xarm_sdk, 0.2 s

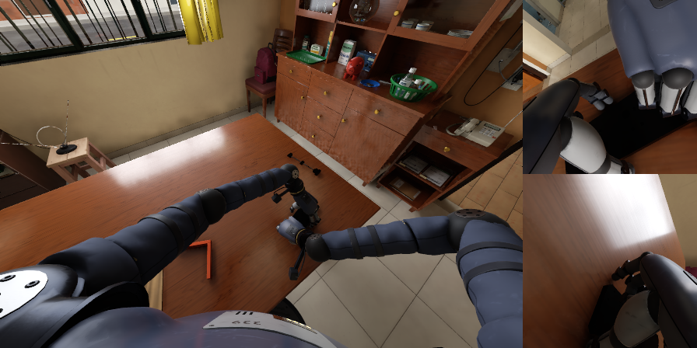R 401 -54 12, 31 -17 -94, 49 87 1, 60, tips 13 -5 124, 14 97 126, 7 43 74, -10 40 66, -22 39 59. L 481 -103 18, 0 0 -100, 49 87 0, 84, tips 15 3 124, 24 -96 125, 6 -96 126, -10 -40 66, -21 -39 59. Base. Head 9 50. Camera 124 13 699, 64 10 -77, 16 -99 0
right.set_servo_cartesian([401.0, -53.8, 12.0, 179.6, 20.5, 150.3])
right.set_gripper_position(534)
right.move_thumb(12.6, -5.0, 124.0)
right.move_index(13.5, 97.2, 125.6)
right.move_middle(6.6, 43.4, 74.1)
right.move_ring(-9.9, 40.3, 66.0)
right.move_little(-21.5, 39.3, 59.3)
left.set_servo_cartesian([481.0, -103.2, 18.4, -179.9, 0.1, 150.4])
left.set_gripper_position(740)
left.move_thumb(14.7, 2.7, 124.4)
left.move_index(23.5, -95.8, 125.4)
left.move_middle(6.0, -95.9, 125.7)
left.move_ring(-9.8, -40.4, 66.3)
left.move_little(-20.9, -39.5, 59.1)
base.move(0.0, 0.0, 0.0)
head.move(9.3, 50.0)

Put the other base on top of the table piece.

right.set_servo_cartesian([402.1, -56.8, 2.4, 179.7, 20.3, 150.3])
right.set_gripper_position(513)
right.move_thumb(15.3, -1.4, 124.7)
right.move_index(15.3, 95.8, 125.6)
right.move_middle(6.6, 43.4, 74.2)
right.move_ring(-10.0, 40.9, 65.3)
right.move_little(-21.3, 39.2, 59.3)
left.set_servo_cartesian([482.0, -103.8, 17.4, -179.9, 0.0, 150.4])
left.move_thumb(14.7, 2.8, 124.4)
left.move_index(23.5, -96.0, 125.4)
left.move_middle(5.9, -96.1, 125.7)
left.move_ring(-9.8, -40.1, 66.1)
left.move_little(-20.9, -39.6, 59.1)
head.move(9.2, 50.0)
